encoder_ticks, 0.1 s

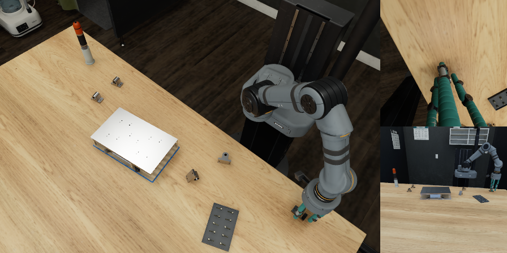R joints -11 -58 36 112 -9 38 -58, 337 358 26, 0 0 -100, 89 46 0, 42. Torso joints 667. Base. Camera 864 293 1080, -42 -38 -83, -67 74 0
1924,1383,2453,3317,1941,2483,1383,42,667,0,0,2048

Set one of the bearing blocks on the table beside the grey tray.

1924,1383,2453,3317,1940,2483,1383,24,667,0,0,2048
